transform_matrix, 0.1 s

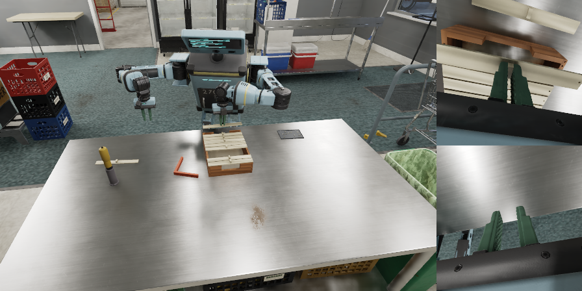R 409 -371 940, 1 -1 -100, 26 -97 1, 22. L 347 53 900, -1 1 -100, -27 96 1, 7. Base. Camera 1612 173 1681, -80 -9 -60, -11 99 0
right matrix: 0.966 0.258 0.008 0.409 0.258 -0.966 -0.006 -0.371 0.006 0.008 -1.000 0.940; gripper: 0.022
left matrix: -0.962 -0.272 -0.005 0.347 -0.272 0.962 0.007 0.053 0.003 0.009 -1.000 0.900; gripper: 0.007
base: 0.000 0.000 0.000

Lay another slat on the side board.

right matrix: 0.966 0.258 0.011 0.410 0.258 -0.966 -0.003 -0.371 0.009 0.006 -1.000 0.941
left matrix: -0.965 -0.261 -0.002 0.346 -0.261 0.965 0.000 0.048 0.002 0.001 -1.000 0.874; gripper: 0.000
